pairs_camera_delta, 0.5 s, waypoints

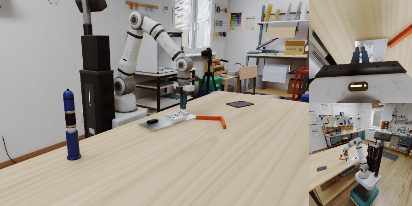R 154 19 1278, 0 97 26, 64 20 -74, 6. Base. Camera 1147, 0 -97 -25

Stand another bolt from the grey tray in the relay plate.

position x=+3 y=+9 z=+4 rotation rx=+0.0 ry=+2.1 rz=+0.6 grip=-6
